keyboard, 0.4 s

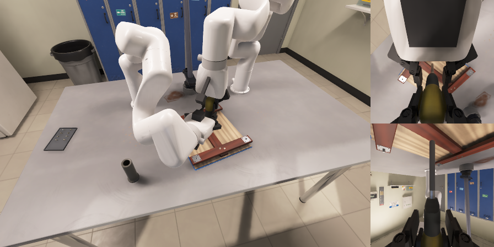R 75 441 482, 45 26 86, -89 0 46, 48. L 84 394 498, 0 100 0, -89 0 46, 34. Camera 658, -1 71 71, 100 2 0

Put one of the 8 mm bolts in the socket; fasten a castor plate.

R> a33 r7 s26 k1 e1 j2 L> x34
